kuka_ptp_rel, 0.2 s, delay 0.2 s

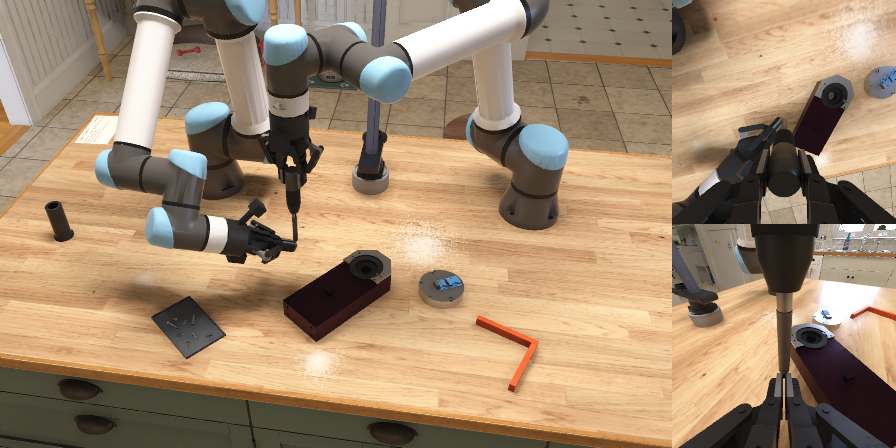R joints -5 14 121 86 43 32, 409 -141 116, -45 77 -45, 87 50 0, 2. L joints 46 18 77 95 90 31, 396 -118 298, 0 -1 -100, 25 97 -1, 30. Camera 1408 142 1025, -76 -13 -64, -16 99 -1

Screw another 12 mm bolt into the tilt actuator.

R: GRIP(0.0)
L: PTP_REL {A1 -0.03, A2 -0.04, A3 0.10, A4 0.23, A5 -0.11, A6 -8.67}
L: GRIP(0.0)
